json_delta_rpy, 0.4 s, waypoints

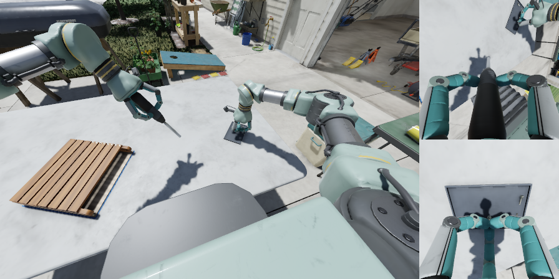R 549 -348 787, 0 0 -100, 27 -96 0, 0, tips 0 -7 132, 7 4 133, -6 4 132. L 523 38 1033, -19 -47 -86, 21 -88 43, 28, tips 0 21 132, 19 -15 133, -18 -11 132. Base. Head -18 50. Camera 100 -25 1352, 60 -20 -77, -32 -95 0

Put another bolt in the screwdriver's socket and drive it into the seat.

{"right": {"position": {"x": -0.8, "y": -0.1, "z": 3.6}, "rotation": {"roll": 0.0, "pitch": 0.1, "yaw": 0.0}, "thumb": {"thumb_x": 0.0, "thumb_y": 2.8, "thumb_z": -1.6}, "index": {"index_x": -5.0, "index_y": -4.0, "index_z": -4.0}, "middle": {"middle_x": 3.7, "middle_y": -2.1, "middle_z": -2.8}}, "left": {"position": {"x": 0.1, "y": 0.3, "z": 0.8}, "grip": 0.09, "thumb": {"thumb_x": 1.0, "thumb_y": -13.0, "thumb_z": -8.0}, "index": {"index_x": -22.5, "index_y": 12.5, "index_z": -18.0}, "middle": {"middle_x": 19.0, "middle_y": 9.0, "middle_z": -14.0}}, "head": {"pan": 0.1, "tilt": 0.0}}
